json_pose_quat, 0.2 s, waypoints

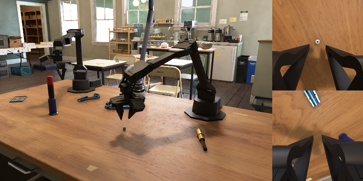R 366 -308 167, 1 0 -100, 53 85 0, 19. L 480 235 71, -13 -22 -97, -86 50 0, 36. Camera 1244 776 450, -81 -52 -26, -54 84 0
{"right": {"position": [0.366, -0.308, 0.167], "rotation": [0.002, 0.274, 0.962, 0.001], "gripper": 0.019}, "left": {"position": [0.480, 0.235, 0.071], "rotation": [0.113, 0.494, -0.860, 0.064], "gripper": 0.036}}

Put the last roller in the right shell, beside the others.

{"right": {"position": [0.366, -0.308, 0.166], "gripper": 0.018}, "left": {"position": [0.479, 0.234, 0.068], "rotation": [0.114, 0.494, -0.859, 0.065], "gripper": 0.037}}
